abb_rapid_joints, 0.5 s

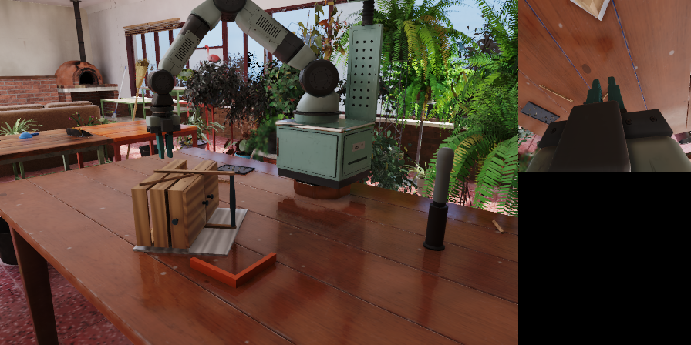R joints 47 46 16 100 -20 37 -94, 406 -324 909, 0 0 -100, 96 -27 0, 15. Camera 1039 683 1165, -70 -66 -27, -68 73 -1
MoveAbsJ [47.5,45.8,16.4,100.0,-20.0,37.4,-94.4], vmax, fine, tool0;
g_MoveTo 15.5;

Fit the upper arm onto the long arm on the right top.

MoveAbsJ [51.0,51.5,10.8,95.3,-15.0,35.1,-84.8], vmax, fine, tool0;
